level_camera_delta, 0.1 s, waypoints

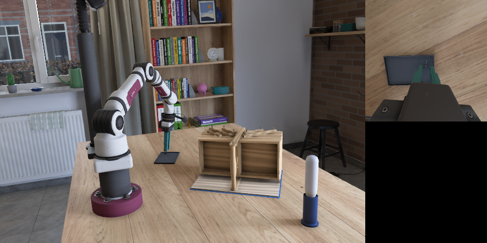R -106 487 1489, -12 99 3, 28 1 96, 18. Camera 523, -1 23 97, 100 6 0

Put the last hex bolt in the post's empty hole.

R500503499500502500492
